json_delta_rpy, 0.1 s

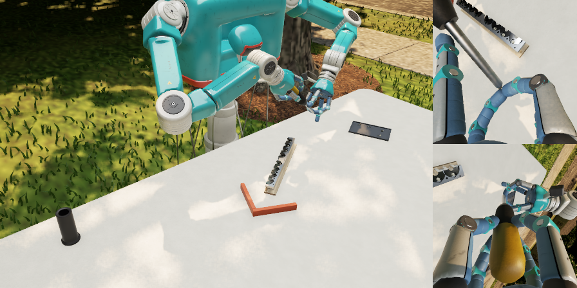R 323 25 228, 3 77 -64, 43 57 70, 26, tips 0 -19 123, 21 0 123, 0 21 123, -19 0 123. L 326 154 113, 18 -65 -74, -96 -27 0, 0, tips 0 5 111, 82 0 119, 0 -6 111, -76 0 121. Base. Camera 1002 -911 734, -64 56 -53, 66 75 0

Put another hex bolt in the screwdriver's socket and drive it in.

{"right": {"grip": 0.09}, "left": {"position": {"x": -1.4, "y": -1.2, "z": -0.5}}}
